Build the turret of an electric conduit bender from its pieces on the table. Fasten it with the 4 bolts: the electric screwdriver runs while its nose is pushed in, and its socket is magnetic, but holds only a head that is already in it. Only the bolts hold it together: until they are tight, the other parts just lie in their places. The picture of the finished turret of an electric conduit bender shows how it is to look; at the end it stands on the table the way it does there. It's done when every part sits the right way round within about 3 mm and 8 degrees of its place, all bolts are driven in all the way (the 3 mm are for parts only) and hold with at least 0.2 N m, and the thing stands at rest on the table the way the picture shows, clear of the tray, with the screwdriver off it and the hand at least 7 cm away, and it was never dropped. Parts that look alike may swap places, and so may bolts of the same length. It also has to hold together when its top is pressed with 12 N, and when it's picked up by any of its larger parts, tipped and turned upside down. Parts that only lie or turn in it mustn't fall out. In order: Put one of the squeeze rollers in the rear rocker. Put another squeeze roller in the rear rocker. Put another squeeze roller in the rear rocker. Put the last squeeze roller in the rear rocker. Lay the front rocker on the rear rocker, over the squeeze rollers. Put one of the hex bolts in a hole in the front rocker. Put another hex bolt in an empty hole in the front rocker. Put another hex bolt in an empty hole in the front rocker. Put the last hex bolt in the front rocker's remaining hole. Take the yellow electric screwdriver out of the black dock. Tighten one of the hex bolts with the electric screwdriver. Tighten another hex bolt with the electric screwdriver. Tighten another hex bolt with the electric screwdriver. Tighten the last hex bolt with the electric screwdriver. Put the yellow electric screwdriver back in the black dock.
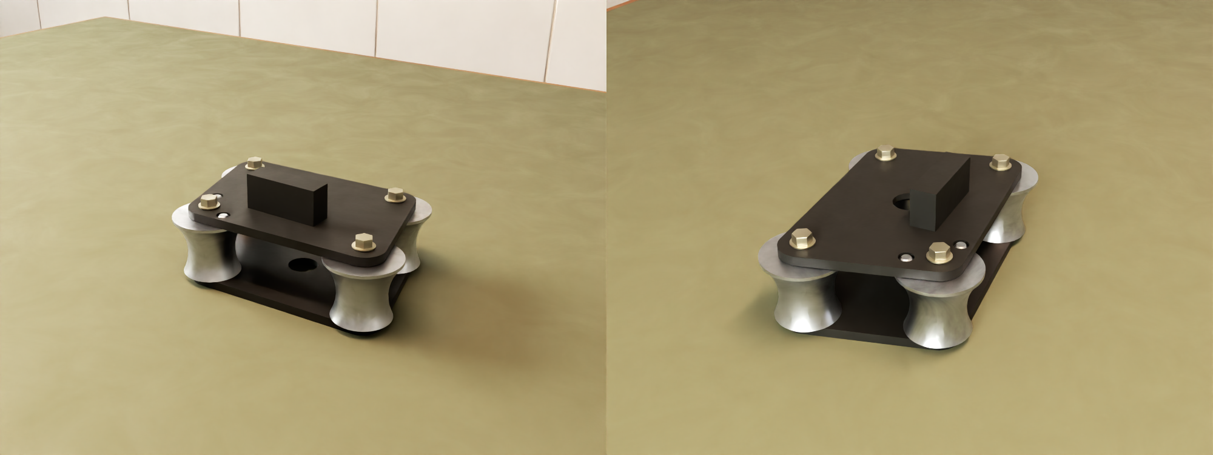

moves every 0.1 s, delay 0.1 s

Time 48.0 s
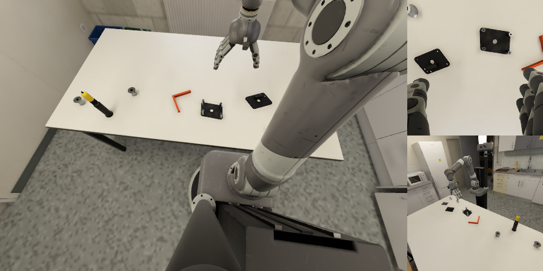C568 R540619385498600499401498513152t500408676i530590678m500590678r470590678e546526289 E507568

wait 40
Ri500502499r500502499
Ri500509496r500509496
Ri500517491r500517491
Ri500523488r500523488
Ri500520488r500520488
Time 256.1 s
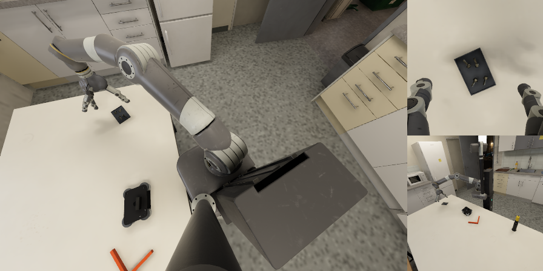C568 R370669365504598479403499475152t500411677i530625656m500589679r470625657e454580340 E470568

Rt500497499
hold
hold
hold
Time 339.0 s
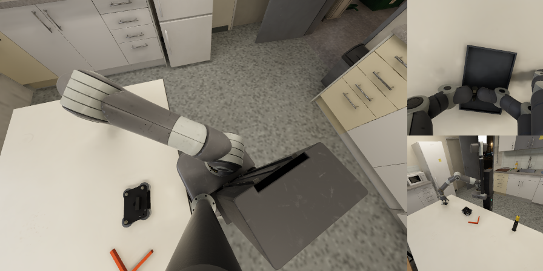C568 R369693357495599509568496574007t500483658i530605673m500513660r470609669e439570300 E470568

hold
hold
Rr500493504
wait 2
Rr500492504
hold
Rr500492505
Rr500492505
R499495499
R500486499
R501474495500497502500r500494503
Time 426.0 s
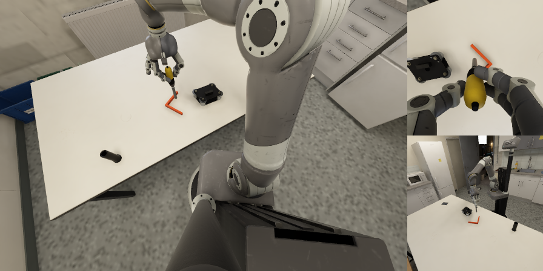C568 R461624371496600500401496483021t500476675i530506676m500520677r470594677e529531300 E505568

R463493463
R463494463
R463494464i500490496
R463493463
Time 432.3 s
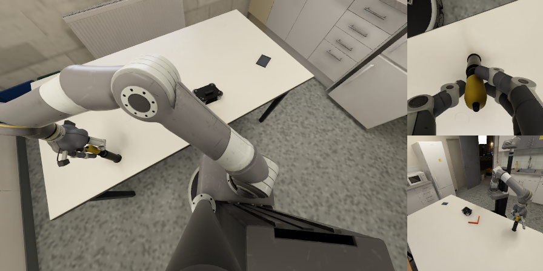C568 R380653293496600499401496483026t500473675i530508677m500523678r470594677e477555294 E505568

Rt500480500i500531500m500519500r500519489
Rt500484500i500524501m500515500r500522486
Rt500492500i500518501m500508500r500515489
Rr500512491
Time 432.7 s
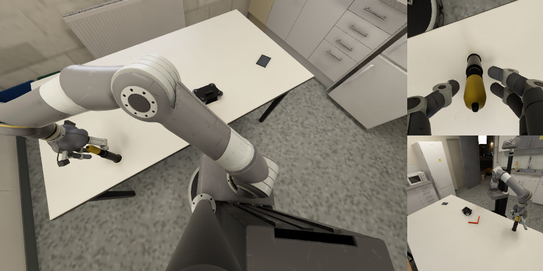C568 R380653293496600499401496483058t500458676i530533677m500539678r470612667e477555294 E505568

Rr500507494
R500498500r500504496
R501491499r500502498
R501482499
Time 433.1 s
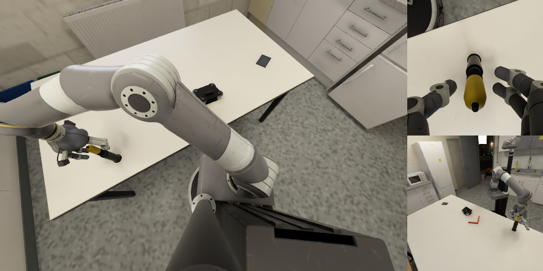C568 R380653293496600499401496483062t500456676i530541678m500541678r470623658e477555294 E505568

R500470500
R500461500
R500461500
R501466500
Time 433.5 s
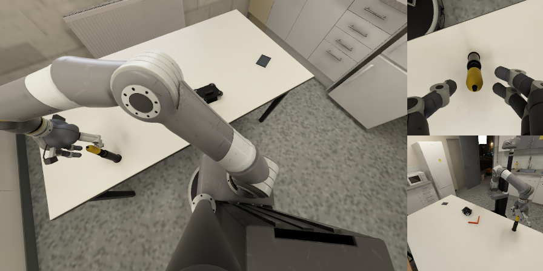C568 R381641292496600499402496483062t500456676i530541678m500541678r470625657e480552292 E505568

R500475500
R500484500
R500492500
hold
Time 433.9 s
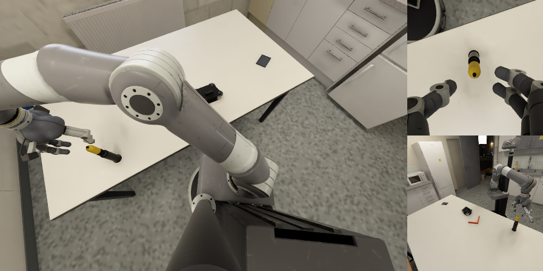C568 R381629292496600499401496483062t500456676i530541678m500541678r470625657e481550290 E505568

R501500500
hold
hold
hold
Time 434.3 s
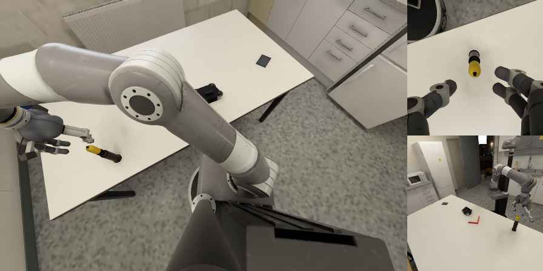C568 R381629292496600499401496483062t500456676i530541678m500541678r470625657e481550290 E505568

hold
hold
hold
hold
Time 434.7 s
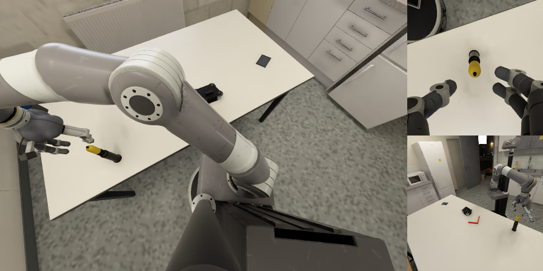C568 R381629292496600499401496483062t500456676i530541678m500541678r470625657e481550290 E505568

done
